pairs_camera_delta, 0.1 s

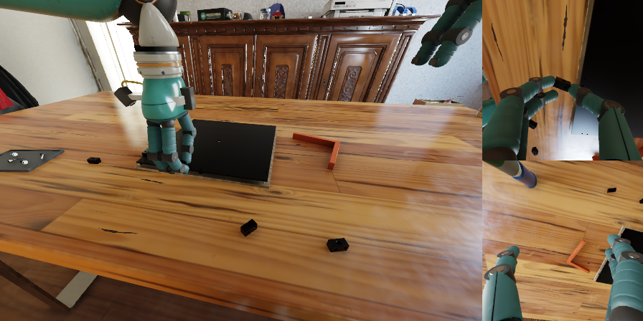R 305 -133 209, 0 84 54, -100 4 -5, 126, tips 0 -75 146, 12 74 147, -12 74 147. L -112 2 325, 0 84 54, 21 -53 82, 16, tips 0 17 145, 12 -19 146, -12 -14 145. Base. Camera 1000, 0 -84 -54

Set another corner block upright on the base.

R: position x=+0 y=+0 z=+0 rotation rx=+0.0 ry=+0.0 rz=+0.0 index index_x=+0 index_y=+0 index_z=+0 middle middle_x=+0 middle_y=+0 middle_z=+0 | L: position x=+5 y=-7 z=+7 rotation rx=+0.5 ry=+17.2 rz=+11.1 grip=-15 thumb thumb_x=+0 thumb_y=-4 thumb_z=-1 index index_x=+0 index_y=+6 index_z=-2 middle middle_x=+0 middle_y=+0 middle_z=+0 | base forward=+0 left=+0 turn_left=+0.0
